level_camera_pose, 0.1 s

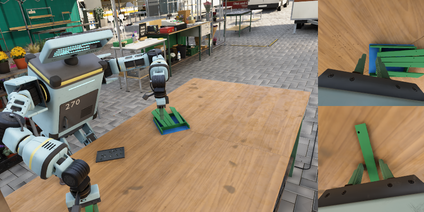R -326 712 619, 0 100 1, -94 0 -34, 46. L -38 603 1185, 0 100 0, -7 0 100, 29. Base. Camera 1484, -4 41 91, 100 9 0
R418678405500600501406500466046 L491651546500600500493500600029 B500500500

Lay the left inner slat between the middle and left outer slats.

R418678405500600501406500466006
